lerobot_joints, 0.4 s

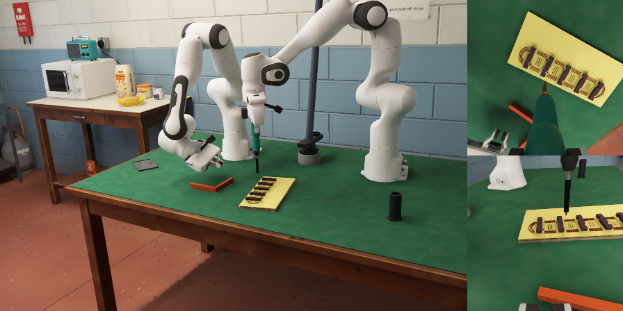R joints 7 21 -11 147 68 75 15, 386 -234 83, -24 89 -39, 97 23 -7, 10. L joints 21 1 30 130 0 49 1, 386 -45 256, 0 -1 -100, 77 64 -1, 34. Camera 1935 900 729, -79 -54 -30, -54 84 -7
{"right_j1.pos": 6.6, "right_j2.pos": 21.0, "right_j3.pos": -11.0, "right_j4.pos": 147.0, "right_j5.pos": 68.1, "right_j6.pos": 74.8, "right_j7.pos": 15.3, "right_grip.pos": 12, "left_j1.pos": 20.9, "left_j2.pos": 0.6, "left_j3.pos": 30.2, "left_j4.pos": 130.0, "left_j5.pos": 0.3, "left_j6.pos": 49.2, "left_j7.pos": 0.5, "left_grip.pos": 43}

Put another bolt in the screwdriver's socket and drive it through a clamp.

{"right_j1.pos": 5.8, "right_j2.pos": 14.3, "right_j3.pos": -18.3, "right_j4.pos": 151.3, "right_j5.pos": 56.7, "right_j6.pos": 64.4, "right_j7.pos": 27.4, "right_grip.pos": 12, "left_j1.pos": 20.8, "left_j2.pos": 2.9, "left_j3.pos": 29.8, "left_j4.pos": 133.7, "left_j5.pos": -1.8, "left_j6.pos": 43.7, "left_j7.pos": 1.5, "left_grip.pos": 1}
